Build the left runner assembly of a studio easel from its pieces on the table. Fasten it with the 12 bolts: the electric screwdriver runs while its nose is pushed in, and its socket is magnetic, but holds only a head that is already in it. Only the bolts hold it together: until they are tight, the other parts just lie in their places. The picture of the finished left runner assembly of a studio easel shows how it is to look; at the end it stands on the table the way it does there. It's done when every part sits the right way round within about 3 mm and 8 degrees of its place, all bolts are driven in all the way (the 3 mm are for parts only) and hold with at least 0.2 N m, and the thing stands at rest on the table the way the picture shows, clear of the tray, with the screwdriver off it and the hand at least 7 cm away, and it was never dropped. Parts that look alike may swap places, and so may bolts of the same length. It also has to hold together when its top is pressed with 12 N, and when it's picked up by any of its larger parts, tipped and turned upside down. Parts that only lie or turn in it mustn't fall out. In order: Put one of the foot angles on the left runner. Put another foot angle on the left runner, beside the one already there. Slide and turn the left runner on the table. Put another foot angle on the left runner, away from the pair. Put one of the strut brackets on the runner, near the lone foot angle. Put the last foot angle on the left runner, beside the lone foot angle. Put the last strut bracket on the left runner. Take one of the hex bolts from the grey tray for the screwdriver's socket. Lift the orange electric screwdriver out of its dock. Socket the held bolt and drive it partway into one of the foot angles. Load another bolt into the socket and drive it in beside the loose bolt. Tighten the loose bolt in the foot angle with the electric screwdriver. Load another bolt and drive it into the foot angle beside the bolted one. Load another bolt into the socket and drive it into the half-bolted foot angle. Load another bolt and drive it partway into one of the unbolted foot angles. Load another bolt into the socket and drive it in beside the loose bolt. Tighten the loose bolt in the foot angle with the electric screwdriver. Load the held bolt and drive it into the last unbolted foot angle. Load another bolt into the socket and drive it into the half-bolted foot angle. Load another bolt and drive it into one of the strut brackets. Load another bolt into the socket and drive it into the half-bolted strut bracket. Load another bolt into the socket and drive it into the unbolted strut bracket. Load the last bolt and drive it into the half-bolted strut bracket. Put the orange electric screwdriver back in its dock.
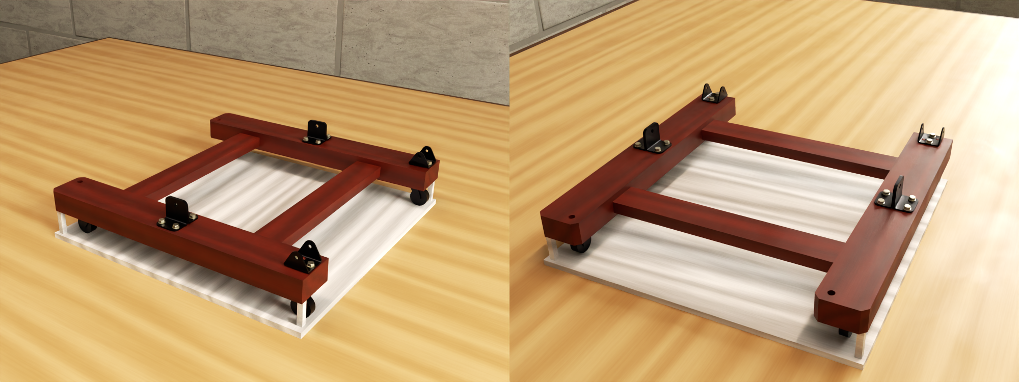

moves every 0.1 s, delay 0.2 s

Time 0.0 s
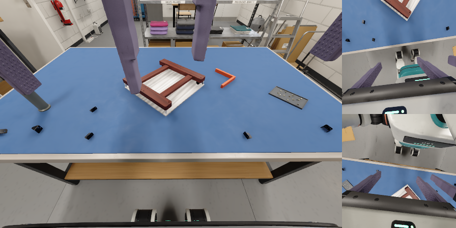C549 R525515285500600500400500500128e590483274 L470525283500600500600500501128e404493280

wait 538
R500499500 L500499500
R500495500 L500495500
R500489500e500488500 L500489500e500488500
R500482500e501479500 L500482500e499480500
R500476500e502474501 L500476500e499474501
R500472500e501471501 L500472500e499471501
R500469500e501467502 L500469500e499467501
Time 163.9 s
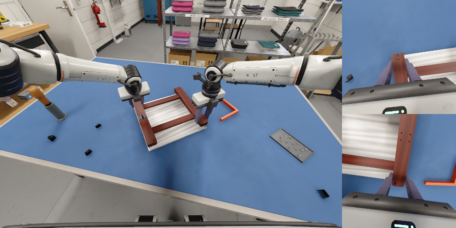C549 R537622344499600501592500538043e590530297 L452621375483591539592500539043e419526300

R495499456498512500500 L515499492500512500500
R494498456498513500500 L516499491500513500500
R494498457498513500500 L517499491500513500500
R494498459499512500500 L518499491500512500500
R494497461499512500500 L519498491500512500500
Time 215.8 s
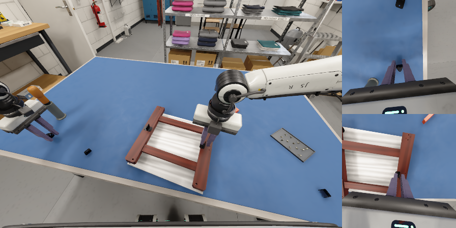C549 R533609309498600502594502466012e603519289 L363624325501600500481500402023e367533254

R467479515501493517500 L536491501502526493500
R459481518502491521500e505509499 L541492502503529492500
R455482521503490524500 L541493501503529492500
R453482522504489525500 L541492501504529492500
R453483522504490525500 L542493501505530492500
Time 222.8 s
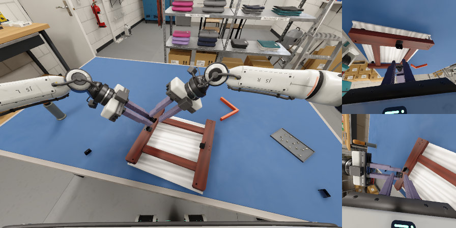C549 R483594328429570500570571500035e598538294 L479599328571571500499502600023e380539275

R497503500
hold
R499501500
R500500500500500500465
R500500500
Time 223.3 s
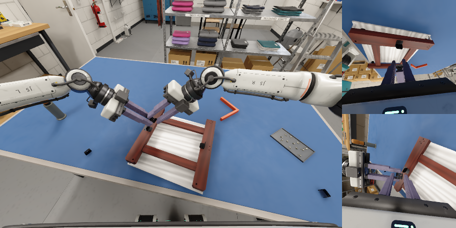C549 R481596328429570500570571500035e596540295 L479599328571571500499502600023e380539275

hold
hold
hold
hold
hold
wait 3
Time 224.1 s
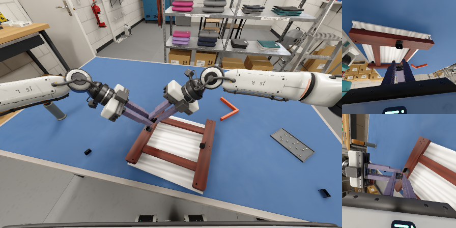C549 R481596328429570500570571500023e596540295 L479599328571571500499502600023e380539275

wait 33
L500500500500500500515
L500500500500500500509
hold
hold
hold
hold
L499499500
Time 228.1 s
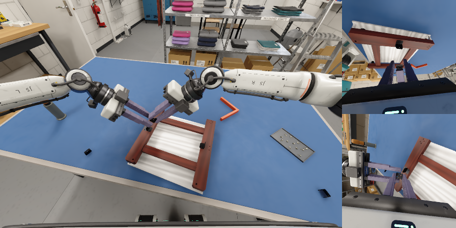C549 R481596328429570500570571500023e596540295 L479599328571571500499502600032e380539275

L497497500
L493495499
L486493497501501502500
R502500500500501499500 L477494495503503505500
R507501501499501498500 L467499493504506508500
R514502503499502495500 L459505489506508512509
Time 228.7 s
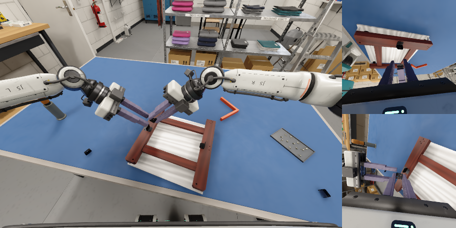C549 R481596328429570500570571500023e596540295 L475597327569572500500500600032e378538273

R524503505498503492500 L454514485507510516500
R533505505497504488500 L451519482508512518500
R543506508496505485500 L449520482507513518500
R549507510496506483500 L449520483506514519500
R552507510496506482500 L449519483505514519500
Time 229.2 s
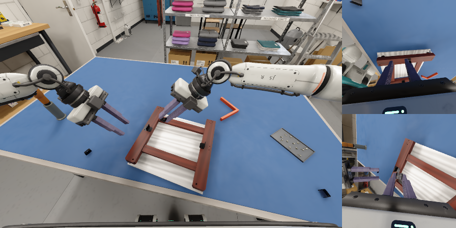C549 R494598330440580501580560493023e599535293 L451603319548588500519490598041e372535263

R553507509496507481500 L449519482504514519500
R553506510497507481500 L449519482503515519500
R553506510498507481500e500483498 L452518484502514518500
R553505510498508482500 L460518487501511515500
R550505509499508483500 L470518489500509511500
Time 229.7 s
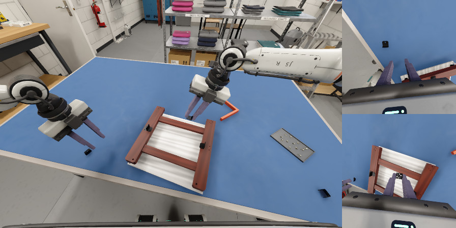C549 R522602336470595501593530479023e602527291 L423613310515599500548493588041e367536253

R543508507499506485500 L481516493500505507500
R533510506499504488500 L490513497500502504500
R521513504500503492500 L497510499500501502500
R511515502500502495500 L500506500
R504515500
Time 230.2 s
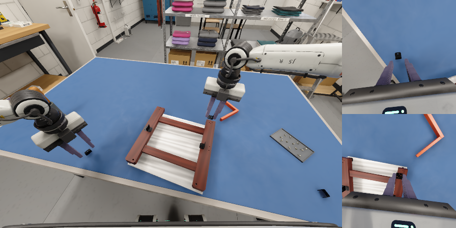C549 R545607340496600501595504468023e602523290 L411622306500600500558500581041e365537249

R501513500
R500509500
R500505500 L500500500
hold
hold
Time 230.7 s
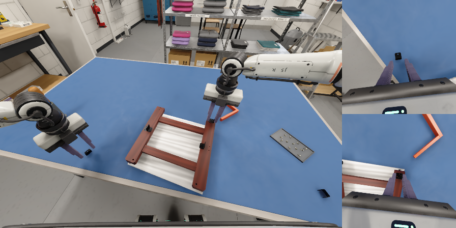C549 R547613340499600501594501467023e601525291 L411623306500600500558500581041e366537250

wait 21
R500502500
R500503500
R500504500
R500505500
R500505500
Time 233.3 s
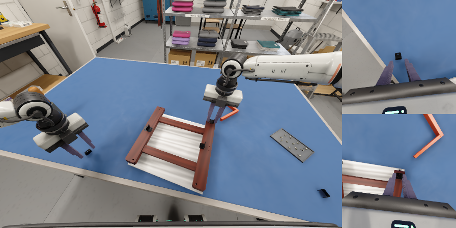C549 R547614340499600501594501467023e601526291 L411623306500600500558500581041e366537250

R500503500
hold
R500501500
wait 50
L500503500
L499507500
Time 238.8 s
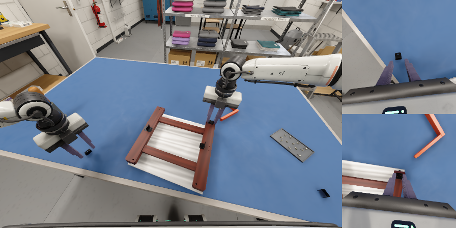C549 R547616340499600501594501467022e601527291 L411623306500600500558500581041e366538250

L499512500
L499515500
L500513500
L500509500
L501504500
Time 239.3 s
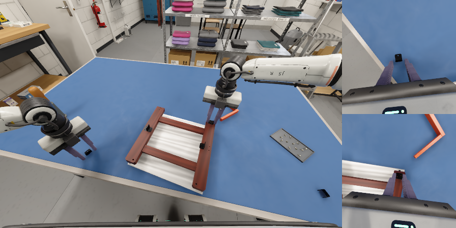C549 R547616340499600501594501467022e601527291 L410629306500600499558501581041e366539250

hold
hold
L500500500500500500460
hold
hold
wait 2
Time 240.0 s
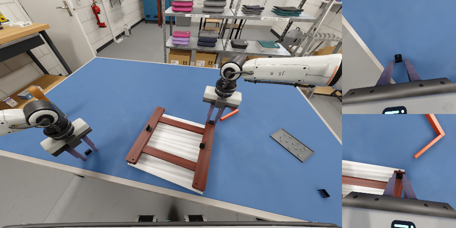C549 R547616340499600501594501467022e601527291 L411630306500600500558500581041e366539251

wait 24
R500501500500500500514
R500501500500500500511
hold
hold
hold
hold
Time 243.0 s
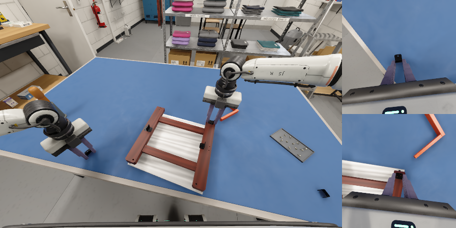C549 R547616340499600501594501467036e601527291 L411630306500600500558500581025e366539251

R500499500 L500499500
R500496500 L500497500
R500491500 L500492500
R499484499 L502485500500498499500
R496479497500499501500 L504476501500495498500
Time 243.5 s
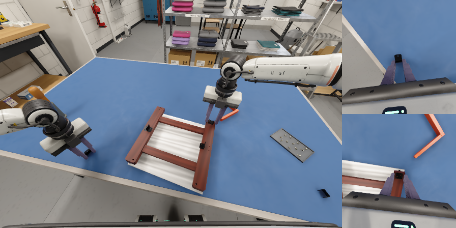C549 R547615340499600501594501467033e601527291 L411629306500600500558500581025e366539251

R488476492500497504500e504488495 L507467501499490497500
R480476486500495507480 L511460501499486496500
R470477480500493510500 L515456501499483495500e499489498
R462479476501491512500 L517457501498480494500
R458480473501490514500 L519464501497478494500
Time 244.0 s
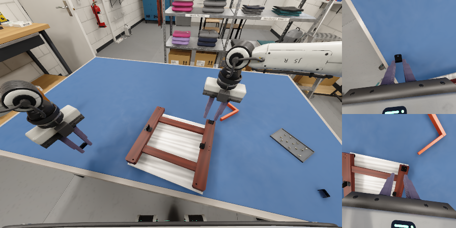C549 R541603336491600501596509472033e603522289 L415612306505600500543498590025e365536248

R457481472501490514500 L520474501497476493500
R457480472502490514500 L522483501496474492500
R458482473503491514500 L523491502495473492500
R463487476502492513500 L523496502494473492500
R469494482502494510500 L523499503494472491500e501498502
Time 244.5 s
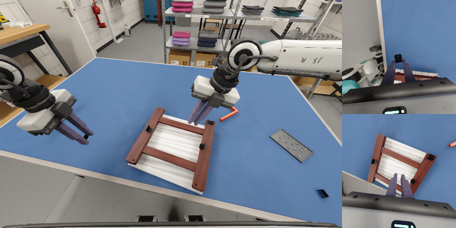C549 R518593321467594501594533491013e607522287 L426598307518598499499501600025e365534249

R476501488501496507500 L523500502493472491500
R483506493500497504500 L524499502492472491500
R491507498 L524499502491473492500
R497506500 L524499502490473492500
R499503500 L523499502489473491500
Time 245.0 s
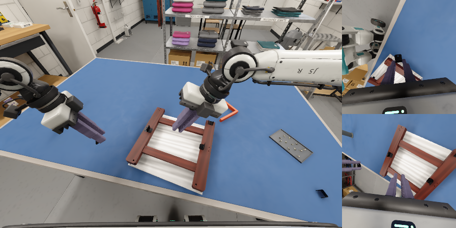C549 R504592313454589500589546500013e606525288 L439598308534594500450518584025e366534252

L524499502488474491500
L524499502488474491500e502498505
L524499502487474492500
L523499502486475492500
L523500502485476491500
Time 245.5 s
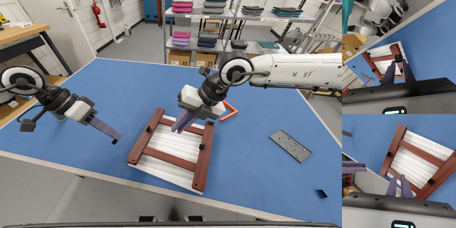C549 R503594313454589500589546500013e605526289 L452598310549587500421544544025e367536255

L523499502484476491500
L523498502483476491500
L523499502483477492500e503500506
Re500501498 L523499502483478492500
L523498502482478492500e504500508
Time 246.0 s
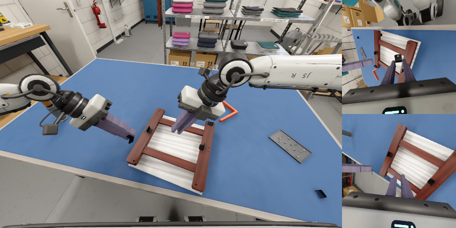C549 R504595313454589500589546500013e605526289 L465598311562579500422562490025e369538258

R500500500500500500500e500504497 L524498501480479491500
R500498500 L523496502480479491500e504498509
L522498502479480491500
L523496503479481491500
L523499501478482492500
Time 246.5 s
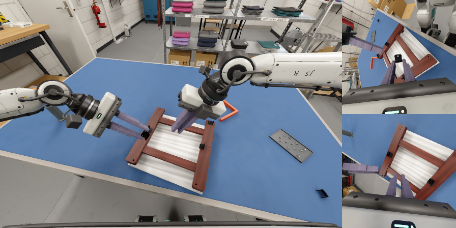C549 R504593313454589500589546500013e605525288 L477596312574568501446559439025e371537263

L522500501478482492500
L522504501477483491500
L523508502476484491500
L522511502477485492500
L518513502480487493500
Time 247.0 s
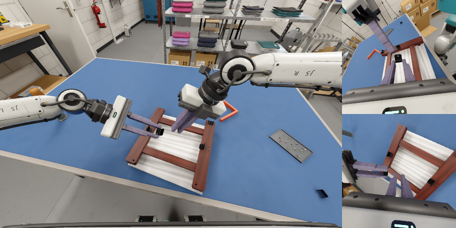C549 R504593313454589500589546500013e605525289 L489597313583555500481530407025e375539269

L514512501484490494500
L510508501489493496500
L506505501494496498500
hold
L501500500499500500500
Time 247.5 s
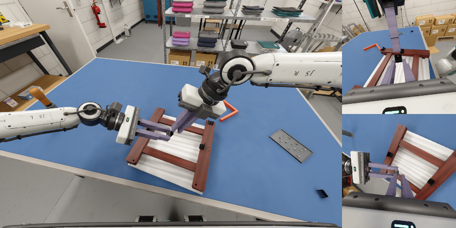C549 R504593313454589500589546500013e605525288 L498603314589546501501501400025e379546273

L500500500
L500500500500500500500
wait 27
R499501500
R499503501
R498505501
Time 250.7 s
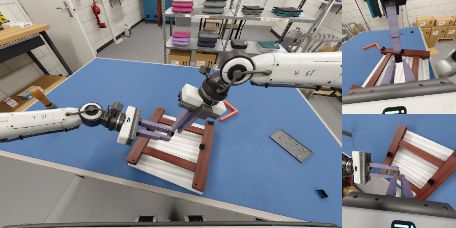C549 R504593313454589500589546500013e605525288 L498603314589546501502499400025e379547274

R497508500
R496509500
R495509500
R496507500
R497505500
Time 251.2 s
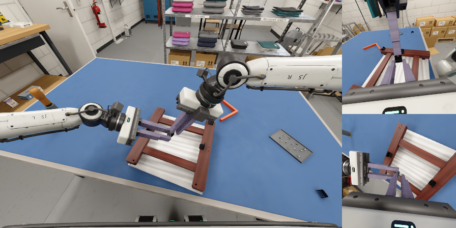C549 R502596313454589500589546500013e604526290 L498603314589546501502499400025e379547274

hold
R500501500
R500500500500500500486
R500500500
hold
hold
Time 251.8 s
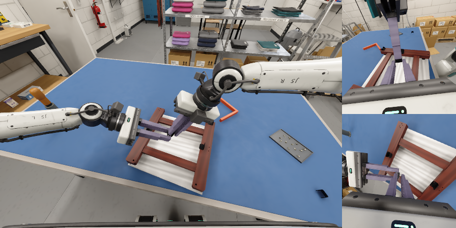C549 R501599313454589500589546500013e602527291 L498603314589546501502499400025e379547274

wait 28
L500500500500500500514
L500500500500500500509
hold
hold
hold
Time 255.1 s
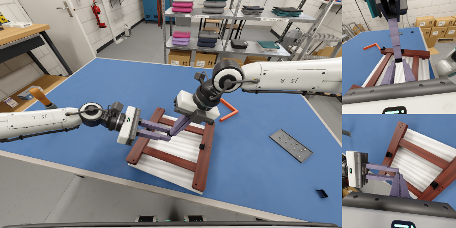C549 R501599313454589500589546500001e602527291 L498603314589546501502499400025e379547274

hold
hold
L498499500
L494497500
L487495500
L480492500
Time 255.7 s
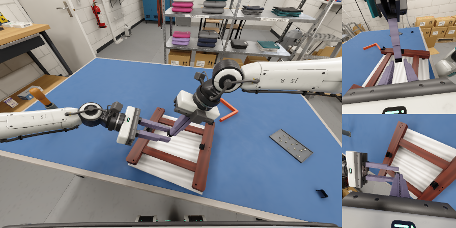C549 R501599313454589500589546500001e602527291 L497603314589546501502499400034e379547273

R501500500501498500500 L471490500
R503500500503495499500 L463490500
R506501499505490498500 L461490500
R509502498508484497500 L464492500
R511502498510478496500 L472494500
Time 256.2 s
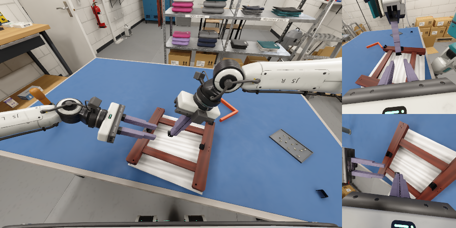C549 R502599313455589500589545507001e603527290 L482598314589546501502499400034e372544264

R514502497511474495500 L482497499
R515503497512472495500 L491499500
R515503497512472495500
R515503497511471495500e504496497 L500500500
R515502497510471495500
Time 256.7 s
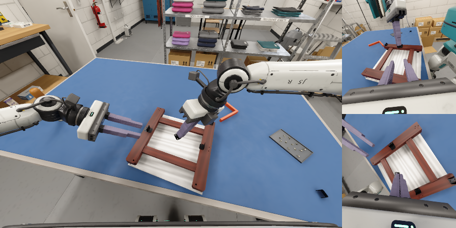C549 R509600312462593500578532554001e605528289 L471596314589546501502499400034e368543256

R515502497509471495500
R515503497509471495500
R515503497509471495500
R515502497508470494500
R516502497507470494500
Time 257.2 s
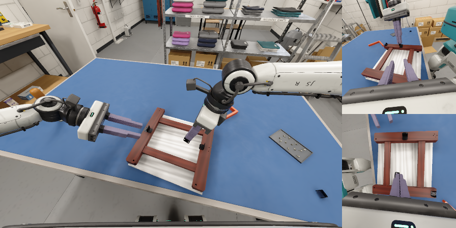C549 R517602310471596500539512591001e607527287 L471596314589546501502499400034e368543256

R516502497507470495500
R516502497506470495500e503496497
R515502497505470495500
R515502497505470495500
R516503497505469494500
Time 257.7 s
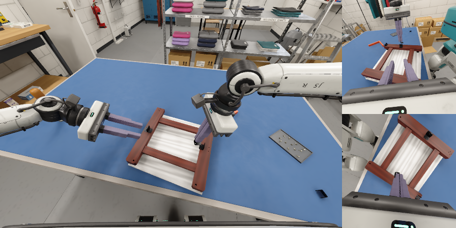C549 R526603309481598499483498599001e609527286 L471596314589546501502499400034e368543256

R515502497504469494500
R515502497503470495500
R516502497502470495500
R515502497502469495500e502497498
R513504498502472495500
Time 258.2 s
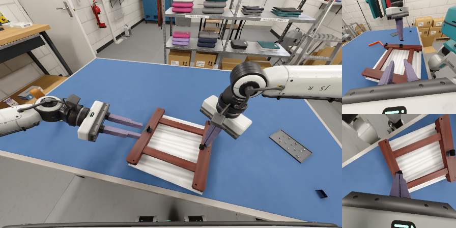C549 R535605307491600499432495573001e611527284 L471596314589546501502499400034e368543256

R511506498501477496500
R508510498500483497500
R504513500500489498500
R500515500500495499500
R499514501
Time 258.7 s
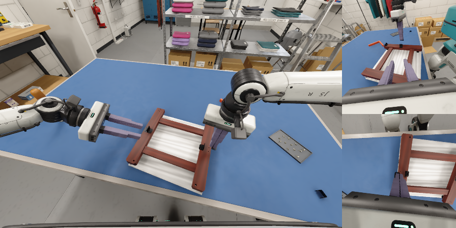C549 R541609306499600499407499537001e612528283 L471597314589546501502499400034e368543256

R499511501
R499507501
R499504500
hold
hold
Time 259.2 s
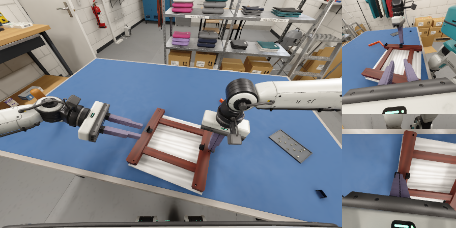C549 R540615306499600499406500535001e611531285 L471597314589546501502499400034e368543256

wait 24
R499500500
R498501501
R497503502
R497505502
R498505501
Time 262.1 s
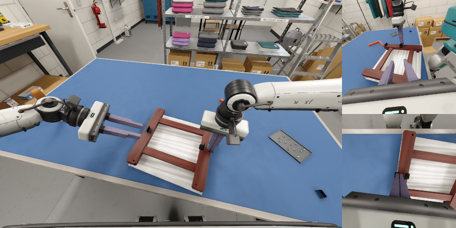C549 R540615307499600499406500535001e610531285 L471597314589546501502499400034e368543256

R499504501
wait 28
R500500500500500500515
R500500500500500500507
R500499500
R500495499
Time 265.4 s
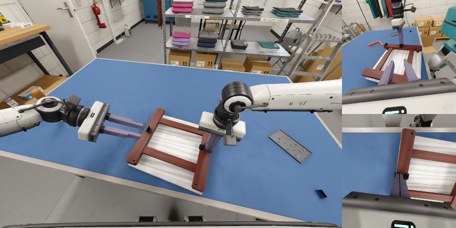C549 R539617307499600499406500535001e609532286 L471597314589546501502499400034e368543256

R499490500
R499487501
R498488501
R495494501
R494498502500500500527
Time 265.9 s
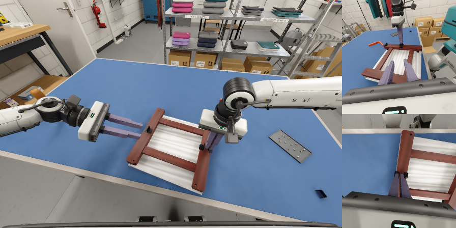C549 R539614307499600499406500535005e609530286 L471597314589546501502499400034e368543256

R495500501
R497500501
hold
hold
hold
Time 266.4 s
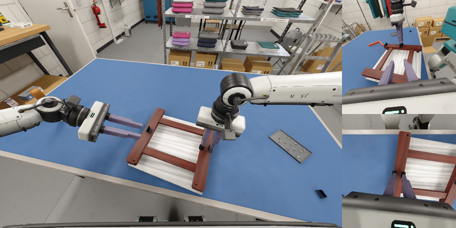C549 R536612308499600499406500535032e607530287 L471597314589546501502499400034e368543256

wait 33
R500502500
R500505500
R500509500
R500514500
R500515500
R500511500
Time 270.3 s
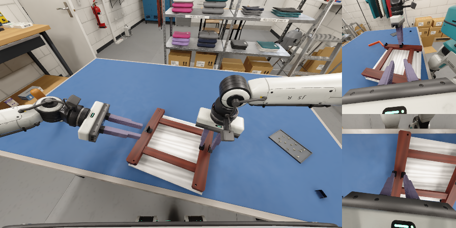C549 R536614308499600499406500535032e607531288 L471597314589546501502499400034e368543256

R500506500
R500503500
hold
hold
R500500500500500500497
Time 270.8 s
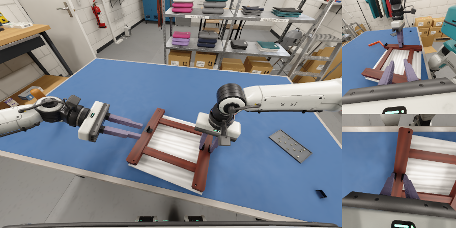C549 R536619308499600499406500535032e607534288 L471597314589546501502499400034e368543256

R500500500500500500496
R500500500500500500508
R500500500500500500508
R500500500500500500497
hold
hold
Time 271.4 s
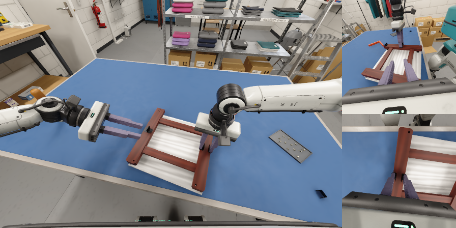C549 R536619308499600499406500535030e607534288 L471597314589546501502499400034e368543256

R500500500500500500497
hold
R500500500500500500497
hold
R500500500500500500497
